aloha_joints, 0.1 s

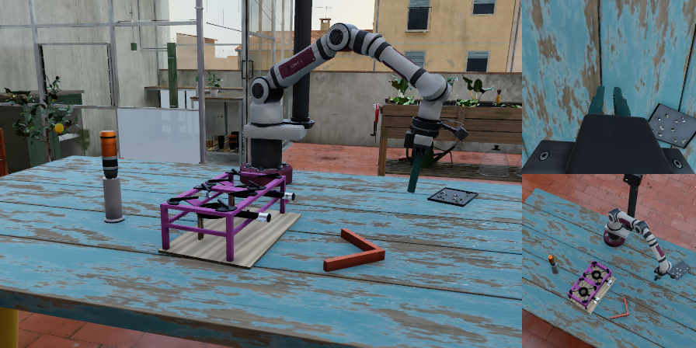R joints -63 55 67 -21 78 136, 210 432 71, -8 -12 -99, -99 10 7, 14. Camera 1343 339 364, -94 -25 -24, -26 97 1
[-1.107, 0.966, 1.172, -0.364, 1.361, 2.381, 0.18]

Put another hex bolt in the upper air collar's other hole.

[-1.209, 0.991, 1.137, -0.343, 1.297, 2.322, 0.18]
